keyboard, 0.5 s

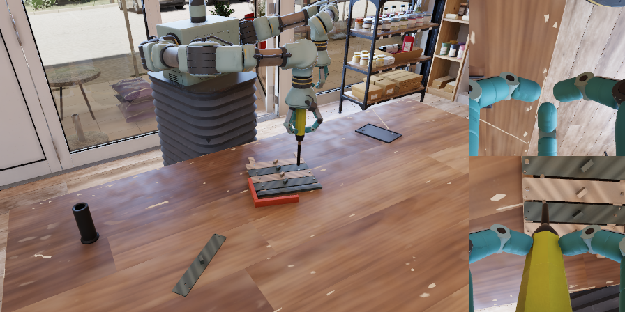R 180 502 1019, -1 100 -2, -95 0 31, 25, tips 0 -22 132, 18 10 132, -16 11 131. L 302 481 1370, 0 100 -1, -94 0 35, 15, tips 0 15 132, 13 -8 133, -14 -8 133. Base. Camera 654, -2 49 87, 100 5 0

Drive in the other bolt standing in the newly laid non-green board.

R> d1 f8 s2 x15
